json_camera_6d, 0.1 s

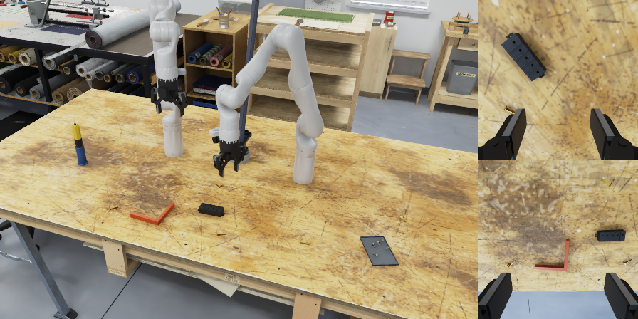R -270 -184 1598, -3 85 52, 95 19 -25, 85. L -40 40 1605, -2 85 53, 78 -32 54, 62. Camera 1078, 3 -85 -53
{"right": {"position": [-0.270, -0.184, 1.598], "rotation": [0.311, -0.489, 0.815, 0.950, 0.187, -0.251], "gripper": 0.085}, "left": {"position": [-0.040, 0.040, 1.605], "rotation": [-0.626, -0.425, 0.654, 0.780, -0.318, 0.539], "gripper": 0.062}}

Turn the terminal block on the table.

{"right": {"position": [-0.270, -0.184, 1.598], "rotation": [0.311, -0.490, 0.815, 0.950, 0.186, -0.250], "gripper": 0.085}, "left": {"position": [-0.066, 0.079, 1.621], "rotation": [-0.790, -0.340, 0.510, 0.612, -0.399, 0.683], "gripper": 0.062}}
